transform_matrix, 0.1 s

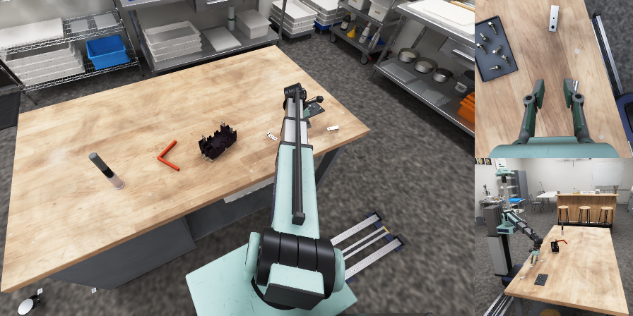R 580 -529 80, -14 -47 -87, -96 27 1, 34. Base. Camera 20 138 899, 52 -25 -82, -44 -90 0
matrix: -0.229 -0.964 -0.138 0.580 -0.843 0.267 -0.467 -0.529 0.487 0.010 -0.874 0.080; gripper: 0.034
base: 0.000 0.000 0.000

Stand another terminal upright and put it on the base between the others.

matrix: -0.276 -0.931 -0.237 0.565 -0.721 0.364 -0.590 -0.585 0.636 0.008 -0.772 0.067
